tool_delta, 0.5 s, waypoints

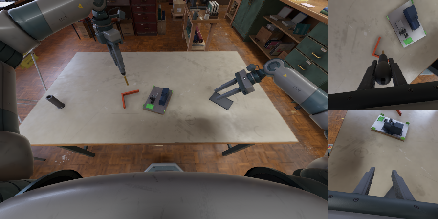R 326 507 445, -65 76 7, 10 -1 100, 50. L -240 357 525, 1 100 1, 75 0 -66, 34. Base. Head -1 56. Camera 641, 0 84 55, 100 0 0

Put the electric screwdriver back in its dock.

R501500500 L342367497500499500490 B500500500 E499500
